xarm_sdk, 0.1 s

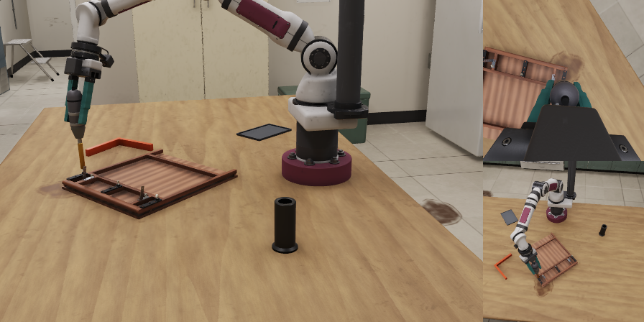R 567 -51 922, 22 27 -94, 77 -64 0, 35. Camera 360 1285 1254, -13 -94 -33, -99 14 -2
arm.set_servo_cartesian([567.3, -51.1, 922.3, -179.9, -20.3, 50.4])
arm.set_gripper_position(374)

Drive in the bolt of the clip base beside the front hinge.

arm.set_servo_cartesian([567.3, -51.0, 921.5, -179.9, -20.3, 50.3])
arm.set_gripper_position(6)
